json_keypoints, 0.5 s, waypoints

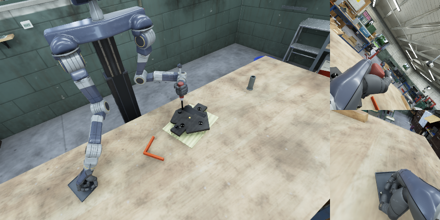R 476 -412 0, 30 2 -95, -19 -98 -8, 4, tips 17 33 106, 18 61 108, 6 44 74, -10 40 66, -22 39 60. L 337 227 255, 27 -96 8, -95 -28 -14, 0, tips 36 -64 103, 20 -35 72, 5 -34 72, -9 -29 69, -20 -28 67. Base. Camera 1006 -148 829, -67 30 -68, 50 86 -12
{"right": {"points": [440.1, -414.5, 114.4, 478.3, -400.8, 0.8, 473.9, -424.0, -1.0], "thumb": [17.1, 33.3, 106.3], "index": [18.0, 60.5, 107.8], "middle": [6.5, 43.6, 74.1], "ring": [-10.0, 40.3, 66.1], "little": [-21.7, 39.4, 60.0]}, "left": {"points": [304.7, 341.6, 245.0, 327.9, 223.7, 253.3, 346.9, 229.4, 256.1], "thumb": [36.4, -64.1, 102.7], "index": [19.5, -34.9, 72.5], "middle": [5.3, -33.7, 72.1], "ring": [-8.9, -29.2, 68.5], "little": [-19.7, -28.1, 66.9]}, "base": [0.0, 0.0, 0.000]}

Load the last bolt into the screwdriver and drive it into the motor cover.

{"right": {"points": [441.0, -414.6, 111.4, 478.7, -402.3, -2.4, 474.9, -422.3, -3.9], "thumb": [17.2, 37.1, 106.8], "index": [18.0, 57.1, 108.1], "middle": [6.4, 43.2, 73.8], "ring": [-10.3, 40.3, 65.8], "little": [-21.5, 39.4, 60.1]}, "left": {"points": [305.3, 341.7, 238.7, 328.2, 224.0, 249.9, 347.2, 229.7, 252.7], "thumb": [33.5, -74.1, 96.6], "index": [20.8, -43.0, 53.5], "middle": [5.3, -43.7, 53.1], "ring": [-9.9, -42.2, 48.5], "little": [-21.8, -39.1, 47.9]}, "base": [0.0, -0.1, 0.000]}
